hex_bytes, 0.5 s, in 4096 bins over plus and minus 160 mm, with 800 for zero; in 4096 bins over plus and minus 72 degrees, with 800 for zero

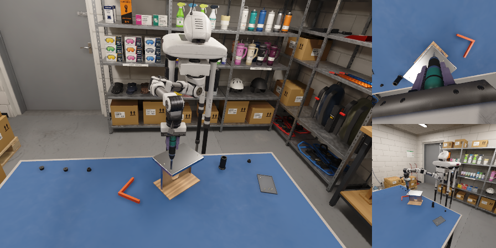R -25 603 824, -1 100 0, -99 -1 -15, 32. Base. Camera 1700, 3 50 87, 100 -7 0

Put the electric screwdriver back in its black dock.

61948670C8037F55C1FF5800800800
